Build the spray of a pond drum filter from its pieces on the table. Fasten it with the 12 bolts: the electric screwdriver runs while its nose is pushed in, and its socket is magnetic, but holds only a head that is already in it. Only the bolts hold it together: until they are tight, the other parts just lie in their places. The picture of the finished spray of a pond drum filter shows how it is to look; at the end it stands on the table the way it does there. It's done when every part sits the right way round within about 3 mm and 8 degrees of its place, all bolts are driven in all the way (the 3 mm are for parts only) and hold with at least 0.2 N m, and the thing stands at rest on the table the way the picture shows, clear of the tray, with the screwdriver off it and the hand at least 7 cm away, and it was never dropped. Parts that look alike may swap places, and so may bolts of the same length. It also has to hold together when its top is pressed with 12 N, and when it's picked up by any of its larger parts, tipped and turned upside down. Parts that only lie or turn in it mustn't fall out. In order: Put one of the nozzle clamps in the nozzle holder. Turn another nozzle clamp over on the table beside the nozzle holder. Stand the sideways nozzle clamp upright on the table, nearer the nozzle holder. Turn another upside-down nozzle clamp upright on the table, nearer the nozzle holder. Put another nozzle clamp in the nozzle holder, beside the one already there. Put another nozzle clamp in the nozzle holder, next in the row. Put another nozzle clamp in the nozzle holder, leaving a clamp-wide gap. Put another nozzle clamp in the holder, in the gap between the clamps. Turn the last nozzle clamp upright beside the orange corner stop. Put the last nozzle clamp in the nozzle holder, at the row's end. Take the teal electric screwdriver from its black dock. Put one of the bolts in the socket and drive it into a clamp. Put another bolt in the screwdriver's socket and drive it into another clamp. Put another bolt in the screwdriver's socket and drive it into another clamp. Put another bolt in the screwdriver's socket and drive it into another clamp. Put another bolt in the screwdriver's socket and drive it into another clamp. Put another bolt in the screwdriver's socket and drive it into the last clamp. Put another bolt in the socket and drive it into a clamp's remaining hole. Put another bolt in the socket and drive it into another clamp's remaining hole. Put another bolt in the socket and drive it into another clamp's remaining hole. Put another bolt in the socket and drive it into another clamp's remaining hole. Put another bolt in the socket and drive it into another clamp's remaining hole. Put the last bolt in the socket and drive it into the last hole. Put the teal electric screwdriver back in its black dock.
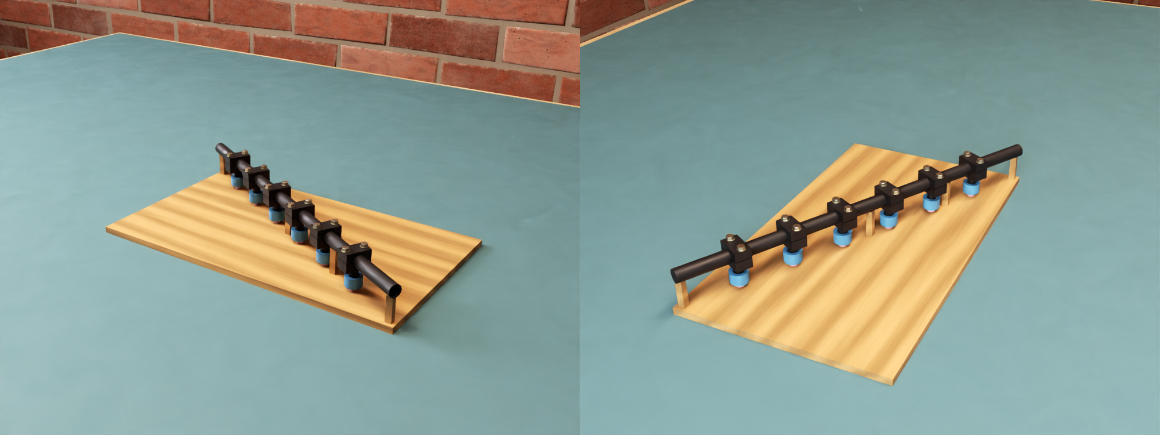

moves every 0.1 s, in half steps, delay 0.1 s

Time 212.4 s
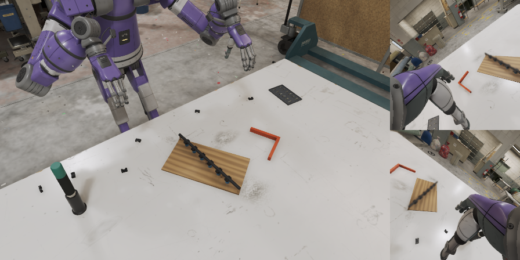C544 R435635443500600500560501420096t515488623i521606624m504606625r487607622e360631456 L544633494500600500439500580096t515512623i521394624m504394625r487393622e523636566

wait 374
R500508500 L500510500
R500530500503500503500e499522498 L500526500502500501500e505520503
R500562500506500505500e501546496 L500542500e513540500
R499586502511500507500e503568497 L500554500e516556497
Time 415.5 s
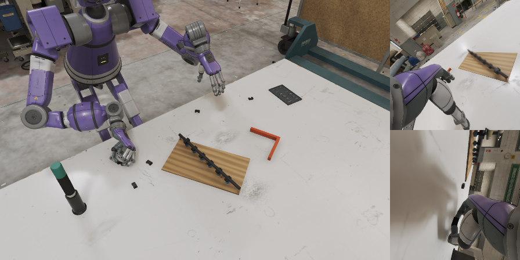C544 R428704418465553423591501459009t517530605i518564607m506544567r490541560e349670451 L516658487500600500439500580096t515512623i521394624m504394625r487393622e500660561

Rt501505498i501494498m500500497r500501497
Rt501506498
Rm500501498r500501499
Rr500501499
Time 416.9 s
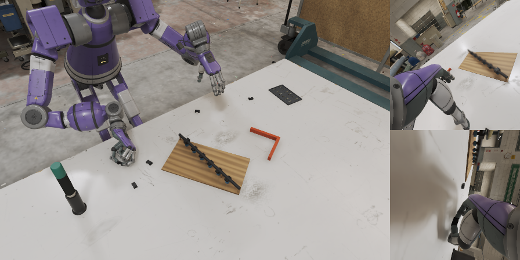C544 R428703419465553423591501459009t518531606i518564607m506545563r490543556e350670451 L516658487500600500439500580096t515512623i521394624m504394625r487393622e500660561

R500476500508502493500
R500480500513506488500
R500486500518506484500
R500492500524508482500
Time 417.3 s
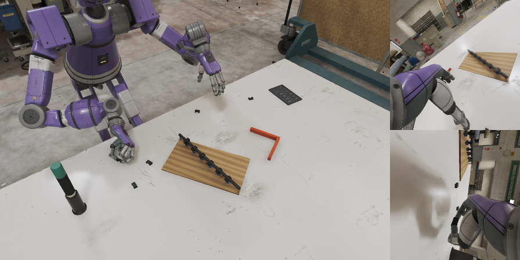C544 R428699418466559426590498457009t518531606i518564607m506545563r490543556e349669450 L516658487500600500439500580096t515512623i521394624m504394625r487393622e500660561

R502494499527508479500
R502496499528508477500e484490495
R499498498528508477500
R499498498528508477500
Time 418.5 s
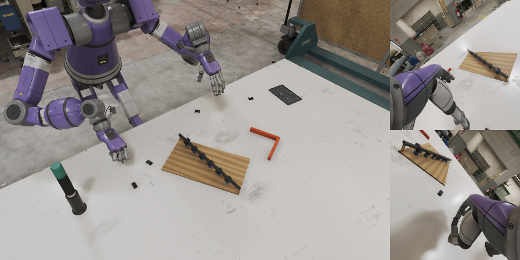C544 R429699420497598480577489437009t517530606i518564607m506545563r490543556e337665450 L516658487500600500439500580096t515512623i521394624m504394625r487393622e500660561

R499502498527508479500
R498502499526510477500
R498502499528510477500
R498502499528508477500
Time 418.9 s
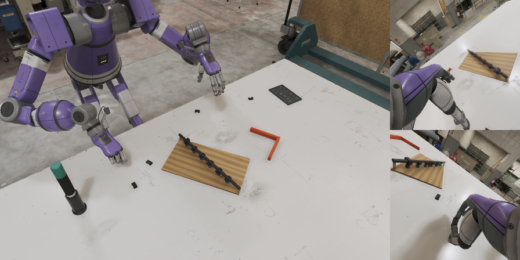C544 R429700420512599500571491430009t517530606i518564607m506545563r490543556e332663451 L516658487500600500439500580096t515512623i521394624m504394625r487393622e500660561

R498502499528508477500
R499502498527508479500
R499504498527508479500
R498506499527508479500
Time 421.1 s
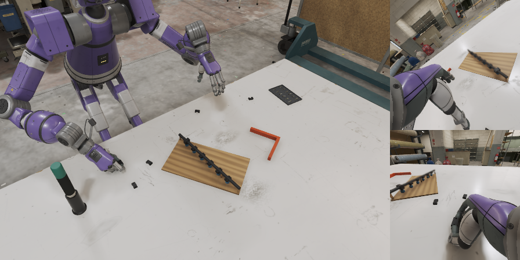C544 R430705421544583534560500420009t517530606i518564607m506545563r490543556e325664456 L516658487500600500439500580096t515512623i521394624m504394625r487393622e500660561

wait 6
Rt500503499i501496499
Rt500501500i500499500
Rt500499500i500501500
Rt500498500i500501500
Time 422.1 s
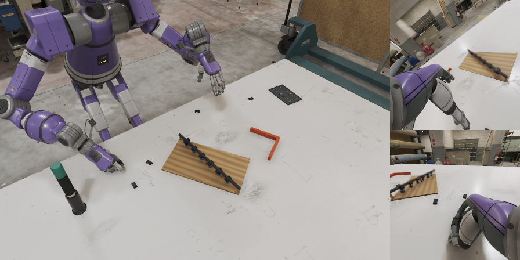C544 R430705421544583534560500420009t517530606i518564608m506545563r490543556e325664456 L516658487500600500439500580096t515512623i521394624m504394625r487393622e500660561

Rt500497499i500502499
Rt500497500i500502500
Rt499495500i499505500m500499503r500499503
Ri499504500m500500506r500499505
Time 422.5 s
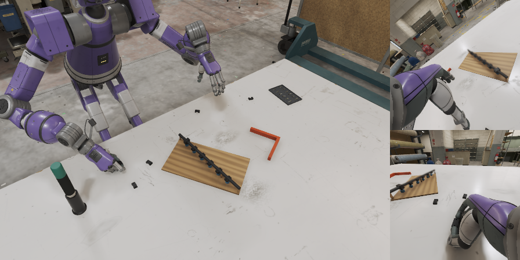C544 R430705421544583534560500420014t517527606i518566607m506545563r490543556e325664456 L516658487500600500439500580096t515512623i521394624m504394625r487393622e500660561

Rm500500506r500499505
Rm500500506r500499506
Rm500499505r500499505
Rm500499504r500499504
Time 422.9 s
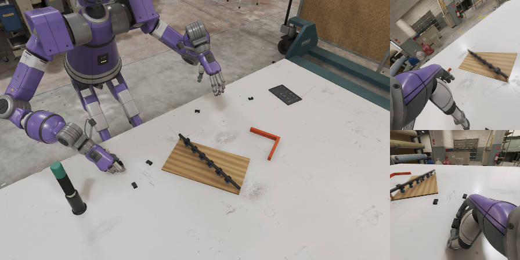C544 R430705421544583534560500420019t516523606i517570607m506544570r490541562e325664456 L516658487500600500439500580096t515512623i521394624m504394625r487393622e500660561

hold
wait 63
Li499500500m500504500
Li498500500m500524497r500516501
Li496500500m501550480r500543492
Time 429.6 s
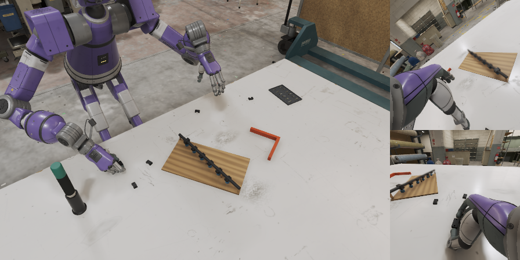C544 R430705421544583534560500420019t516523606i517570607m506543574r490540566e325664456 L516658487500600500439500580096t515512623i521394624m504395625r487393622e500660561

Li495500500m502554456r502561465
Lm502533457r503546448
Lm501511475
Lm500502493
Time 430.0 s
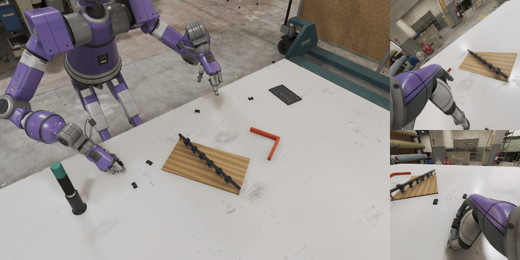C544 R430705421544583534560500420019t516523606i517570607m506543574r490540566e325664456 L516658487500600500439500580072t515512623i516395624m506454585r489457588e500660561

Lm500501495r500501493
Lr500500496
hold
hold
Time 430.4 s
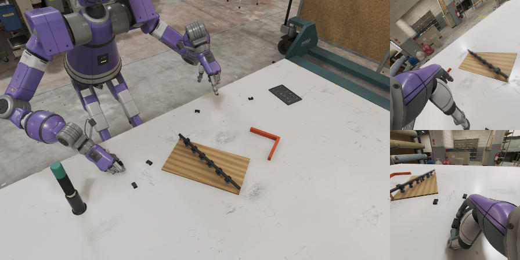C544 R430705421544583534560500420019t516523606i517570607m506543574r490540566e325664456 L516658487500600500439500580071t515512623i515396624m506456575r490460567e500660561

hold
R500498500
R500488500
R500474500
R500454500
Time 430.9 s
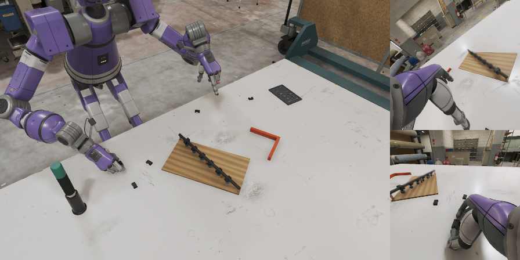C544 R430704421544583534560500420019t516523606i517570607m506543574r490540566e325663456 L516658487500600500439500580071t515512623i515396624m506457574r490460567e500660561

R500438500
R500430500
R500436500
R500454500
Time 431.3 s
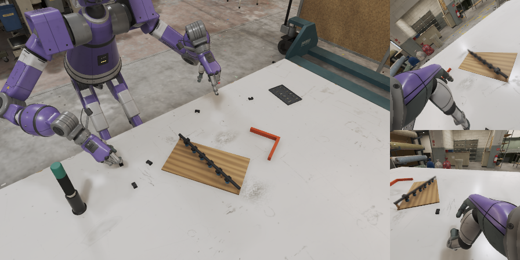C544 R430691421544583533560500420019t516523606i517570607m506543574r490540566e324660453 L516658487500600500439500580071t515512623i515396624m506457574r490460567e500660561

R500472500
R499486498
hold
R500500500
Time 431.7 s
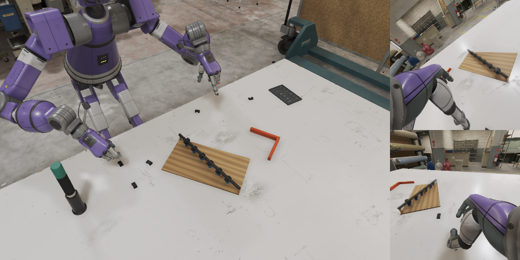C544 R430686421544583533560500420019t516523606i517570607m506543574r490540566e324657451 L516658487500600500439500580071t515512623i515396624m506457574r490460567e500660561

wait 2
R498500501
R483496486495500506500
R448486460486498515500e475474495
R406468431475494527500e456452495
R374446415467490535500e444430494
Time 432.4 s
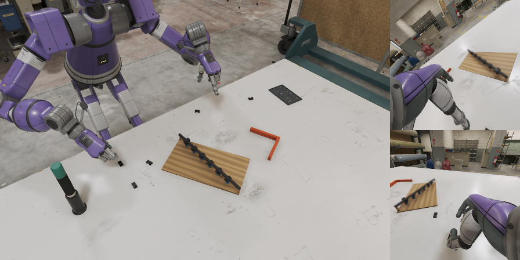C544 R425684417540587530561499421019t516523606i517570607m506543574r490540566e321655451 L516658487500600500439500580071t515512623i515396624m506457574r490460567e500660561

R363426416464486540500e444416494
R372414430465482542500e451414496
R394412449470482538500e461420497
R433436472481486527500
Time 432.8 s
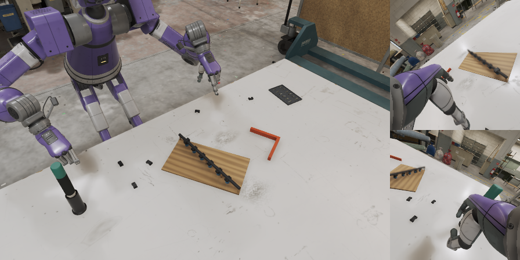C544 R397670400513599509568498427019t516523606i517570607m506543574r490540566e310638450 L516658487500600500439500580071t515512623i515396624m506457574r490460567e500660561

R467466487490492516500
hold
hold
hold
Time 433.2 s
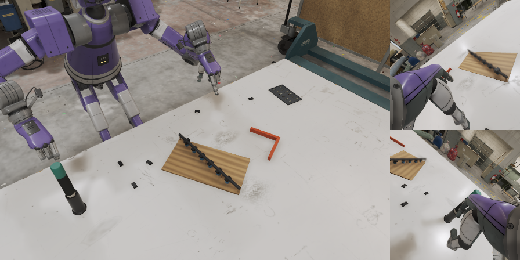C544 R387662396500600500573500432019t516523606i517570607m506543574r490540566e307630450 L516658487500600500439500580071t515512623i515396624m506457574r490460567e500661561

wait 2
L504500499500498500500t500495501i500505501
L508500498500494500500t500489501i500511501e506490505
L518500497500486500500t500488501i500511500e511482509
L530500495500476500500t500489499i500507498e517474507
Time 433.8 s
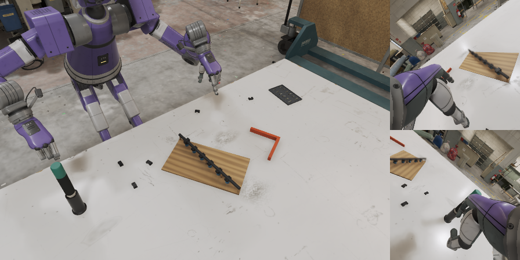C544 R387662396500600500573501432019t516523606i517570607m506543574r490540566e307630449 L517658487500600500438500578062t515507624i515403626m506457574r490460567e501660561

L540502494500468500500t500490493i500508490e520472504
L544502495500464500500t500488486i500512483
L535512500500464500500t501489485i501511485
L516526505499468498500t501490489i501509492
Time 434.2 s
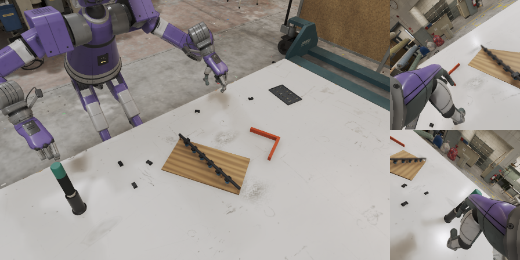C544 R387662396499600500573501432019t516523606i517570607m506543574r490540566e307630449 L525658486500600500423500563038t516491618i515418616m506457574r490460567e504655561

L493546517499472498500t500493496i500501500
L473564529500476500500t500490496i501508497m500500499r500500498e478530536
L461576535500476500500t501483494i503515493m500500497r500500497
L455580539500478500500t502477491i504522489m500500497r500500497
